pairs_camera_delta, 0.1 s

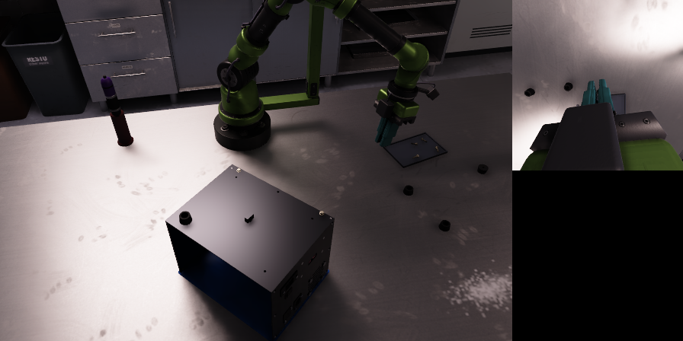R 323 -79 1104, -13 78 61, -44 -60 67, 8. Camera 1587, -4 -72 -69

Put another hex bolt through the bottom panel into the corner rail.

position x=-32 y=+1 z=-44 rotation rx=-3.1 ry=-4.2 rz=+4.6 grip=-8
